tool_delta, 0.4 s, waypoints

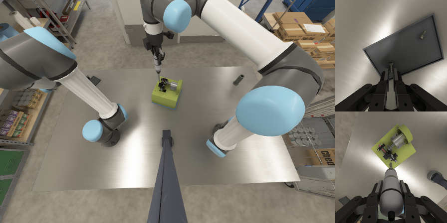R -56 446 496, 0 100 0, 53 -1 -85, 34. L -693 796 580, 0 100 0, 83 0 56, 8. Camera 840, 0 92 39, 100 0 0

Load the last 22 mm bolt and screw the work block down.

R500500499500500500490 L500499501500500500501
